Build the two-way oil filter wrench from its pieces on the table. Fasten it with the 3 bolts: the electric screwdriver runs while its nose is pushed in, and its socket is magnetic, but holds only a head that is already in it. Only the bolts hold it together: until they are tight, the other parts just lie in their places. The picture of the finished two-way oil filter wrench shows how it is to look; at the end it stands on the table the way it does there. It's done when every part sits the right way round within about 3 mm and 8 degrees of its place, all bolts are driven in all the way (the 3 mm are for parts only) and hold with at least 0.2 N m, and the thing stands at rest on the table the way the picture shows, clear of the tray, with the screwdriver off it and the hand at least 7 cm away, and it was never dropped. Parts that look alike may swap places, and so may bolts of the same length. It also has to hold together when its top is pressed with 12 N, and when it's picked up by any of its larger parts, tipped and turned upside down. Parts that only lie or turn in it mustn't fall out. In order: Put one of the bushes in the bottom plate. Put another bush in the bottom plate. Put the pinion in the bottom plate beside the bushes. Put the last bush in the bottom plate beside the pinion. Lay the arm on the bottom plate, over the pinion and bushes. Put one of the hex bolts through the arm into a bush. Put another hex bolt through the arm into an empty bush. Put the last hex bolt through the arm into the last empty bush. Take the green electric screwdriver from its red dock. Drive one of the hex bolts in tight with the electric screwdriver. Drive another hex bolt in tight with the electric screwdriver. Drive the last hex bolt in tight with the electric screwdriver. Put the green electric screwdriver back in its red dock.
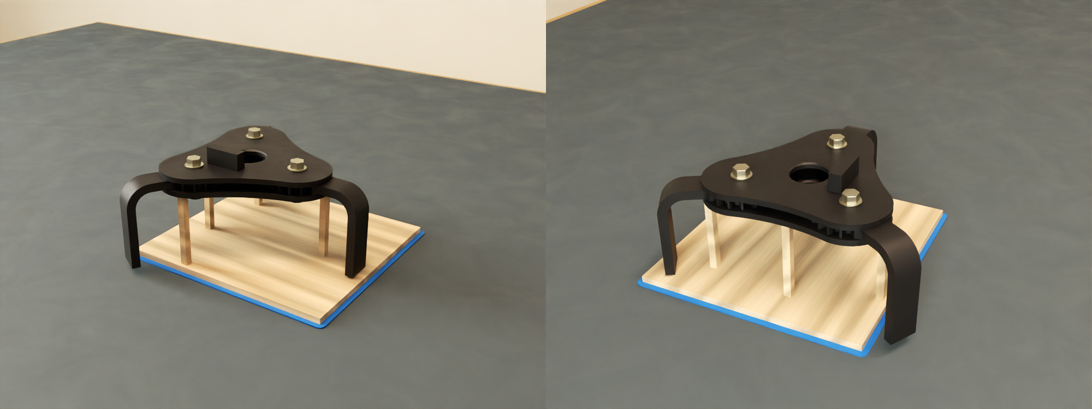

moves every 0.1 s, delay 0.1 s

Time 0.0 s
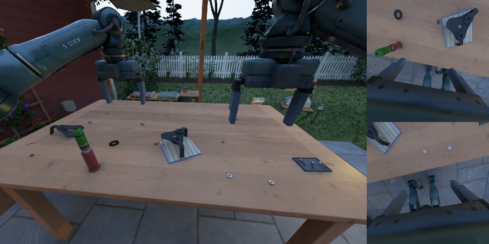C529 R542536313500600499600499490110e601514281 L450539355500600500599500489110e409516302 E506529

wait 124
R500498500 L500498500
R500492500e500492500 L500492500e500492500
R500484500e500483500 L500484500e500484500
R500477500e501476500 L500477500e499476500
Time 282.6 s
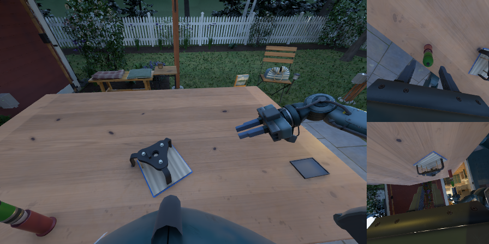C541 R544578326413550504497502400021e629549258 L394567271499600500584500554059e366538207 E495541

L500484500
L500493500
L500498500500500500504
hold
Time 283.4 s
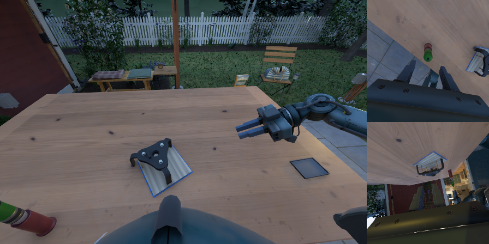C541 R544578326413550504497502400021e629549258 L394563271499600500584500554060e366538209 E495541

hold
hold
hold
hold
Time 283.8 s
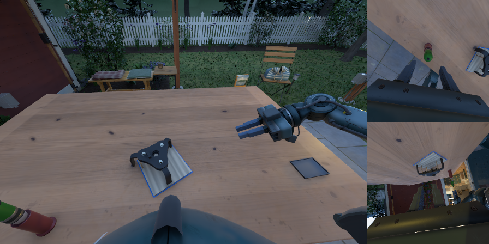C541 R544578326413550504497502400021e629549258 L394563271499600500584500554060e366538209 E495541

hold
hold
hold
hold
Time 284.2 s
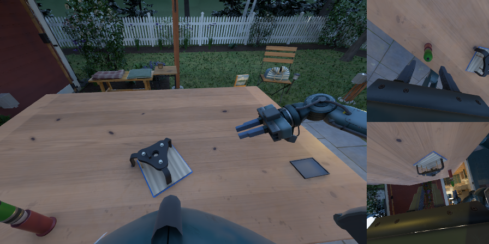C541 R544578326413550504497502400021e629549258 L394563271499600500584500554060e366538209 E495541

done
